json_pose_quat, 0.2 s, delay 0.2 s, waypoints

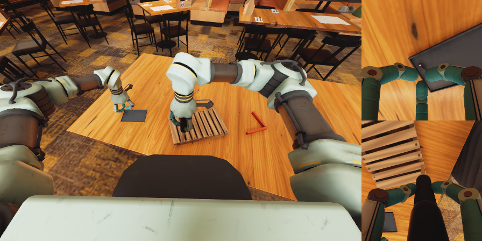R 386 -1 188, -1 0 -100, -87 50 1, 22, tips 0 -17 146, 20 13 146, -14 8 147. L 590 359 41, 6 12 -99, 4 -99 -12, 12, tips 0 14 132, 12 -7 132, -12 -7 132. Base. Camera 100 3 607, 58 1 -81, 2 -100 0
{"right": {"position": [0.386, -0.001, 0.188], "rotation": [0.005, 0.501, -0.866, -0.001], "gripper": 0.022, "thumb": [0.000, -0.017, 0.146], "index": [0.020, 0.013, 0.146], "middle": [-0.014, 0.008, 0.147]}, "left": {"position": [0.590, 0.359, 0.041], "rotation": [0.059, -0.998, -0.018, -0.031], "gripper": 0.012, "thumb": [0.000, 0.014, 0.132], "index": [0.012, -0.007, 0.132], "middle": [-0.012, -0.007, 0.132]}, "base": [0.000, 0.000, 0.000]}

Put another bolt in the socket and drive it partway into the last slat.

{"right": {"position": [0.385, -0.001, 0.183], "gripper": 0.008, "thumb": [0.002, 0.001, 0.137], "index": [-0.007, -0.003, 0.128], "middle": [0.010, -0.002, 0.132]}, "left": {"middle": [-0.013, -0.007, 0.132]}}
